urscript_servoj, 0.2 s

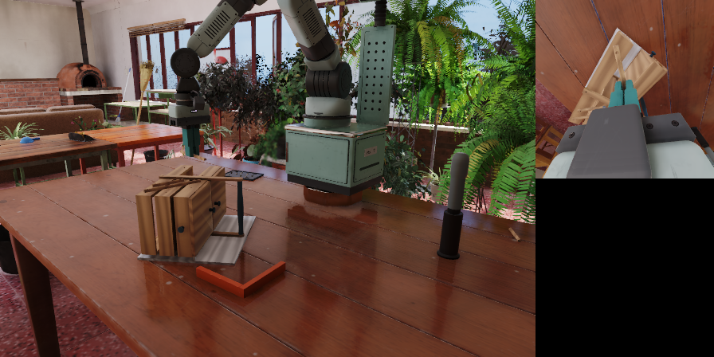R joints -9 39 -31 106 28 44 61, 453 -143 965, -1 0 -100, -99 15 1, 6. Camera 1039 683 1165, -70 -66 -27, -69 73 -1
servoj([-0.1602, 0.6791, -0.5434, 1.8576, 0.4875, 0.7630, 1.0678])
rq_move(237)

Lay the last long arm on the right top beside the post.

servoj([-0.1549, 0.7293, -0.5178, 1.8478, 0.5200, 0.7251, 1.0770])
rq_move(254)
